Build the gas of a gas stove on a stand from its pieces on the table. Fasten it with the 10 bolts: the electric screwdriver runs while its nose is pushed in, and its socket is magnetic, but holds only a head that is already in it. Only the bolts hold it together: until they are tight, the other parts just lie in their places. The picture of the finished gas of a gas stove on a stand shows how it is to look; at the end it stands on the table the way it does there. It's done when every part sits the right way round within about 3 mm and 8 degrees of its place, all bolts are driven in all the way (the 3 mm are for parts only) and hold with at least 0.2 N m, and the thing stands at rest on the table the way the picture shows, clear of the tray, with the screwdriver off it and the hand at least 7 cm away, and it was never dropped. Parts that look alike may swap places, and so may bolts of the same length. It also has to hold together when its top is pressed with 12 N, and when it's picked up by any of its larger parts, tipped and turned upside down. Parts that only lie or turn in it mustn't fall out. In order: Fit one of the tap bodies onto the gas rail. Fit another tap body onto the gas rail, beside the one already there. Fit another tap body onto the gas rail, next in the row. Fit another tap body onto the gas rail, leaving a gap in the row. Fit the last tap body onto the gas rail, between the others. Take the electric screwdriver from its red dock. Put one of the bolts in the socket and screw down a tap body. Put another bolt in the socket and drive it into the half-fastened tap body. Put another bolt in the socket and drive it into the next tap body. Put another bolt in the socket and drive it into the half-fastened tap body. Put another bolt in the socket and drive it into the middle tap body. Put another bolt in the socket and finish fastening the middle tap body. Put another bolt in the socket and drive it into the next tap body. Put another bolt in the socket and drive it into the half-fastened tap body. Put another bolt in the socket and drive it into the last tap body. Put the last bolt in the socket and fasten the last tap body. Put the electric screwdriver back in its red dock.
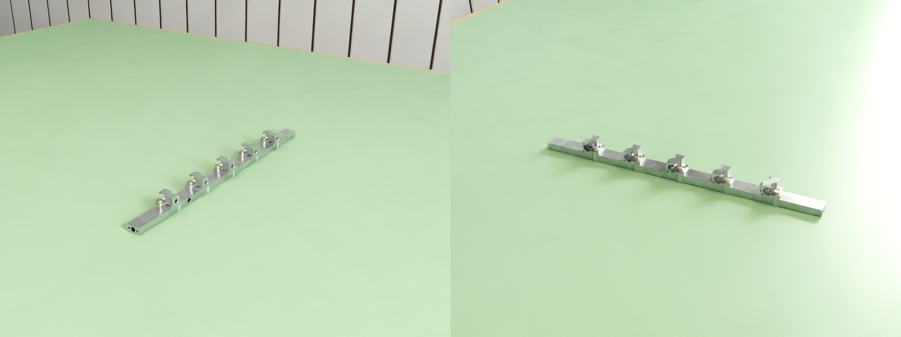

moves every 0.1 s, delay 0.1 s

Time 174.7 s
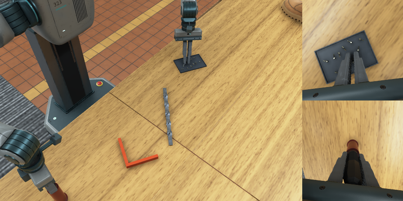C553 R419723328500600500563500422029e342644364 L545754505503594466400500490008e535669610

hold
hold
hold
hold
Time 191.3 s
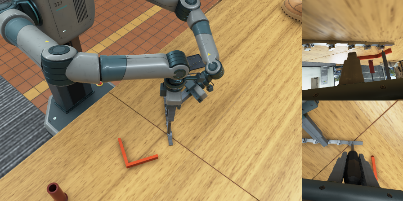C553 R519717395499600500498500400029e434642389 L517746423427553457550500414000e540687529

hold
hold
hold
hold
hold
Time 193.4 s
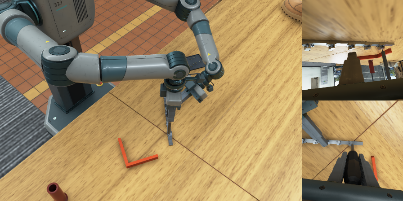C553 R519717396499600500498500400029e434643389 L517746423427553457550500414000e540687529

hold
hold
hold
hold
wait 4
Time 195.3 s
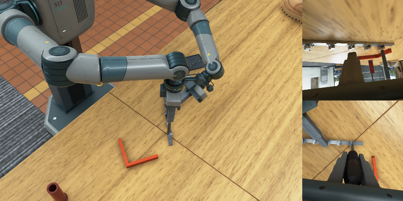C553 R519718396499600500498500400029e434643389 L517746423427553457550500414000e540687529

hold
hold
hold
hold
hold
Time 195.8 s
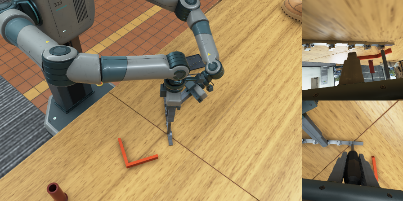C553 R519718396499600500498500400029e434643389 L517746423427553457550500414000e540687529

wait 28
R500500501
hold
R498500502
R497500501
R497500499
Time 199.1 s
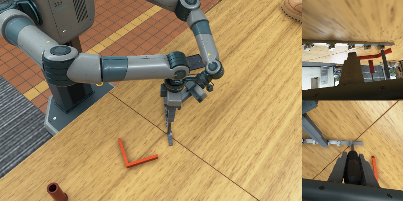C553 R519718396499600499498499400029e434643390 L517746423427553457550500414000e540687529

hold
R501498500
hold
R500498502
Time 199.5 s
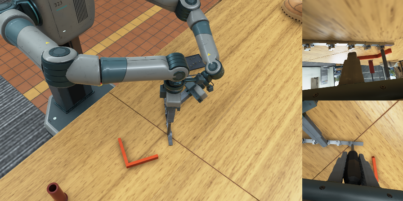C553 R519719396500600500498500400029e434644389 L517746423427553457550500414000e540687529

hold
hold
hold
hold
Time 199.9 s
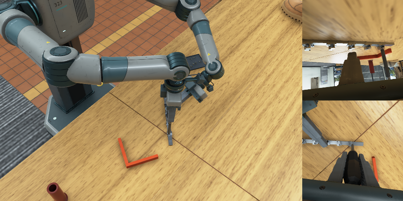C553 R519719396499600500498500400029e434644389 L517746423427553457550500414000e540687529

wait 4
R498499501
R499501501
R499504501
R499507500
R499508500
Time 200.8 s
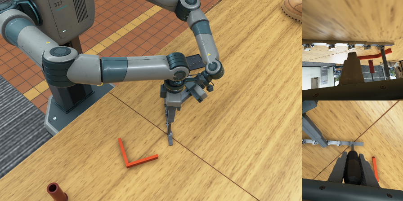C553 R519719396499600500498500400029e434644389 L517746423427553457550500414000e540687529

R499508500
R499508500
hold
R499506501
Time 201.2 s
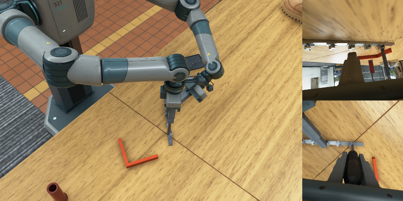C553 R519721396499600499498499400029e435645389 L517746423427553457550500414000e540687529

R499505501
hold
R498505500501500500500
hold
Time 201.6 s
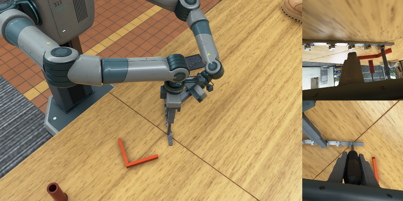C553 R519721396499600499498499400029e435645389 L517746423427553457550500414000e540687529

L499501500
L498503500
L498504500
R499505501 L498504500
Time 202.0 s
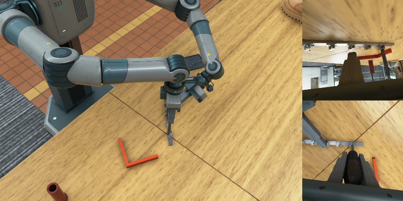C553 R519721396499600500498500400029e435645389 L517746423427553457550500414000e540687529

L499504500
L499503500
L499503500
L499503500
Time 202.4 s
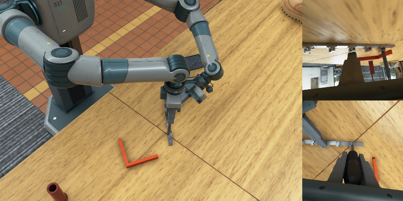C553 R519721396499600500498500400029e435645389 L517748423427553457550500414000e539688529

hold
L500505501
R499504500 L499506501
L499507501
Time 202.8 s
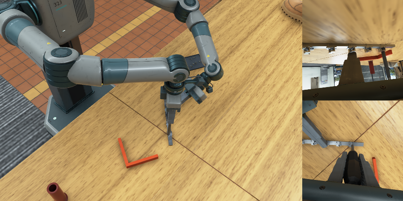C553 R519721396499600499498499400029e435645389 L517748422426552457550500414000e539688528

hold
hold
hold
hold
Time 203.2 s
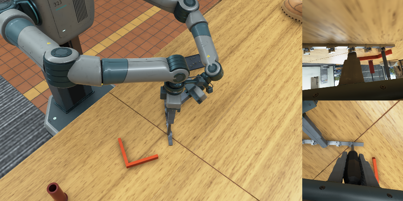C553 R519721396499600500498500400029e435645389 L517748422426552457550500414000e539689528

R499504500
R498504500
hold
R499504500
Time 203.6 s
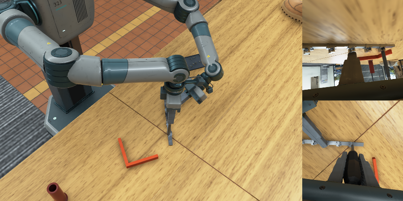C553 R519722396499600500498500400029e435646389 L517748422426551457550500414000e539689528

hold
hold
hold
R499504501
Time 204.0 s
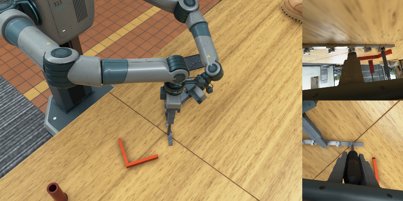C553 R519722396499600500498500400029e435646389 L517748422426551457550500414000e539689528

hold
hold
hold
hold
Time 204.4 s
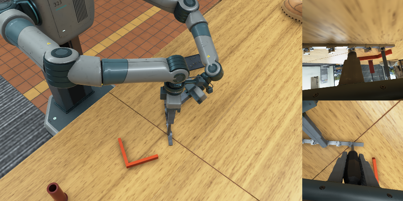C553 R519722396499600499498499400029e435646389 L517748422426551457550500414000e539689528

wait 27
R499501500
R499498500
R499496500
R499495500
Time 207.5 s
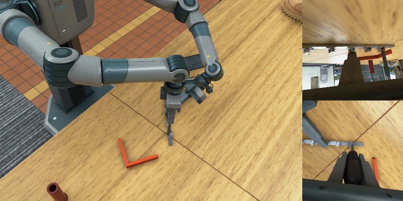C553 R519721396499600499498499400029e435645389 L517748422426551457550500414000e539689528

R499494501
R500492501
R500490501
R499488502
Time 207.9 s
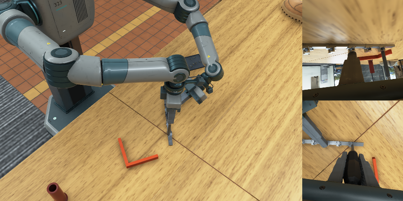C553 R519721396499600500498500400029e435645389 L517748422426551457550500414000e539689528

R499486502 L498505502
R498482503 L498502502
R496474505 L498495501
R494466509 L498487502500501498500
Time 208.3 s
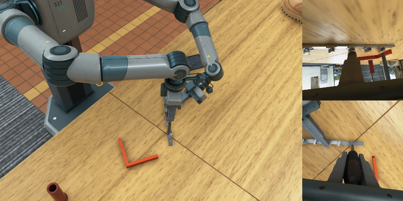C553 R519717396499600500498500400029e435643390 L517748422426552457550500414000e539689529

R492457517e496474505 L500480507497503495500
R489452524 L502475515493506491514
R487453528 L506479525487510484506
R487458529500499500500 L509484533482515479507
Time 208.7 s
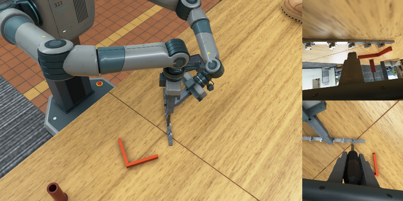C553 R517706400499600500497500400029e433636390 L517744424427554457548496413000e541685531

R489467524 L512492540478520473500
R491476518 L513497544476523470504e511485545
R494485510 L514500547475526468500
L515501549475528467500
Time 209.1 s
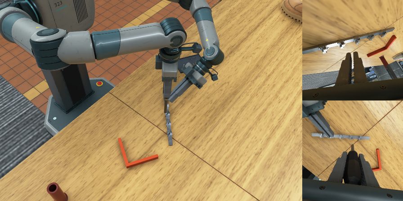C553 R514695408499600500498500400029e431629391 L521740435435563458528468409006e545680544

L516501551476530467500
R498498501 L516501550478532466503
L515502550480533466500
L514503549481534467500
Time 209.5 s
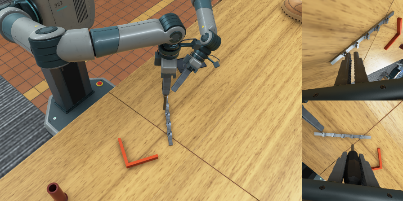C553 R514693409499600500498500400029e430628391 L526741450446573458485443419008e547676560

L514504550483535467500
L514504550484536468500
L514503551486537468500e495489543
L514502551488538468500
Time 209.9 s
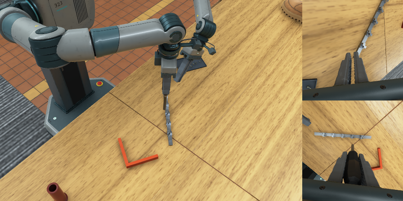C553 R514693409499600500498500400029e430628391 L530742465460583461439444444008e546674575

L514502552490538468500
L515501552492539469500
L514502552494539470500
L514503549495537472500
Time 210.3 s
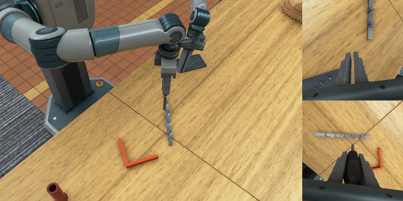C553 R514693409499600500498500400029e430628392 L535743480474589463408466481008e543670589

L511507543497532476500
L509510535498526480500
L506514524499518486500
L504515514500512492500
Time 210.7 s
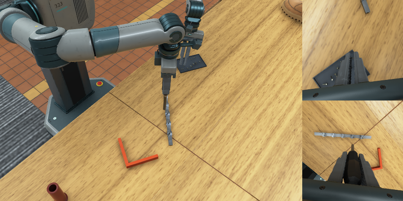C553 R514693409499600500498500400029e430628392 L539745494487593466402493517008e539669601

L502514506500506496500
L501510502e501501497
L499506500
L499502500
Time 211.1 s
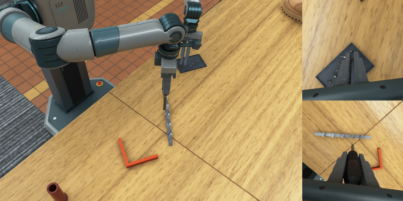C553 R514693409499600500498500400029e430628392 L540749498491594467404500527008e538671603

hold
hold
hold
hold
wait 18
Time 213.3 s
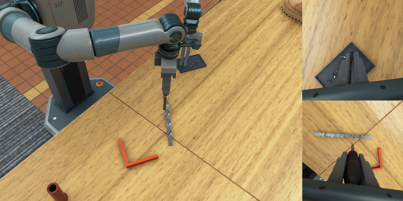C553 R514693409499600500498500400029e430628392 L540750498491594467404500527008e538670603

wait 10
L499500500
L499502500
L499505499
L499508498500499500500
L499509498
L500507498
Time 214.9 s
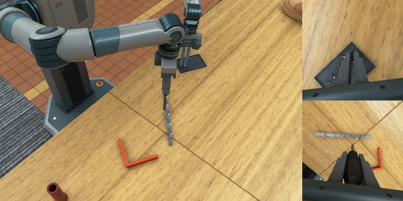C553 R514693409499600500498500400029e430628392 L540751497491594467404500527008e539671602

L499504499
hold
L499500500
L499500500500500500492
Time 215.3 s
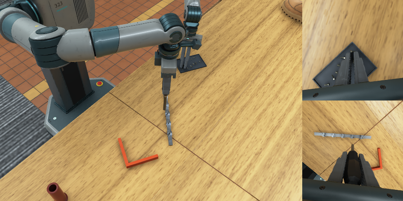C553 R514693409499600500498500400029e430628392 L540753497491594467403500526008e539671602

hold
hold
hold
hold
